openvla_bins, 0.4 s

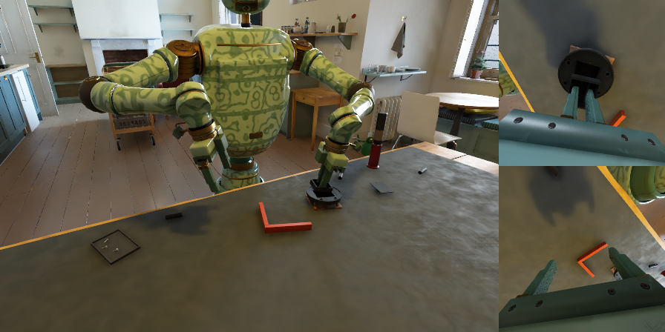R -77 25 754, 27 83 49, 23 -55 80, 96. L 229 55 891, -19 86 47, 14 50 -86, 14. Base. Camera 1252, -1 -91 -41

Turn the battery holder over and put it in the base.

75 146 120 116 136 180 224 136 130 132 135 139 116 0 128 128 128
